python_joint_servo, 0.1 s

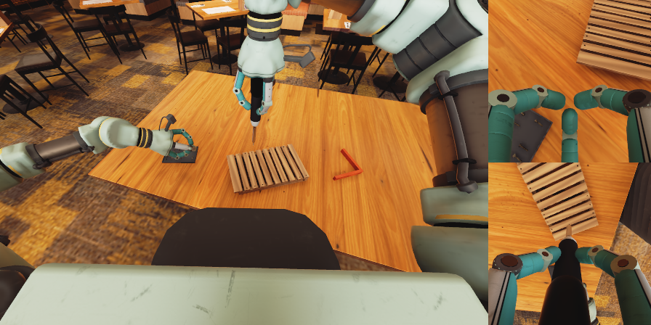R joints 107 16 -79 93 -120 129 73, 461 -22 344, 2 1 -100, -79 62 -1, 22, tips 0 -20 146, 14 8 146, -18 11 146. L joints 68 67 -83 113 -93 40 -95, 500 204 133, 36 -67 -65, -59 -70 40, 12, tips 0 14 132, 12 -7 132, -12 -7 133. Torso joints 331. Base. Camera 99 4 596, 58 1 -81, 2 -100 0
right.servo_j([1.873, 0.272, -1.385, 1.630, -2.096, 2.259, 1.271])
right.gripper.move(0.022)
right.move_thumb(0.000, -0.020, 0.146)
right.move_index(0.014, 0.008, 0.146)
right.move_middle(-0.018, 0.011, 0.146)
left.servo_j([1.193, 1.164, -1.444, 1.974, -1.627, 0.704, -1.660])
left.gripper.move(0.012)
left.move_thumb(0.000, 0.014, 0.132)
left.move_index(0.012, -0.007, 0.132)
left.move_middle(-0.012, -0.007, 0.133)
torso.move(0.331)
base.move(0.000, 0.000, 0.000)

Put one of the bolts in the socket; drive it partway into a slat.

right.servo_j([1.867, 0.456, -1.406, 1.778, -2.077, 2.250, 1.192])
right.gripper.move(0.008)
right.move_thumb(0.000, 0.000, 0.135)
right.move_index(-0.009, -0.007, 0.129)
right.move_middle(0.006, -0.006, 0.130)
left.servo_j([1.290, 1.121, -1.514, 1.986, -1.993, 0.903, -1.184])
